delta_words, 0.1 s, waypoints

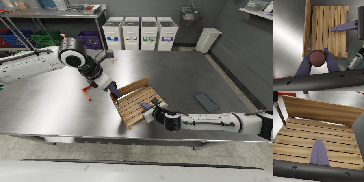R 36 516 309, -41 62 67, 85 0 52, 0. L -110 375 303, 26 94 23, 67 0 -74, 37. Base. Head 2 51. Camera 551, 0 78 63, 100 0 0

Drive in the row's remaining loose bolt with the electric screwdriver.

R right 1 down 5 tipnear 1 tipright 1 L left 1 up 12 away 3 ccw 1 close 17 B500500500 E504500
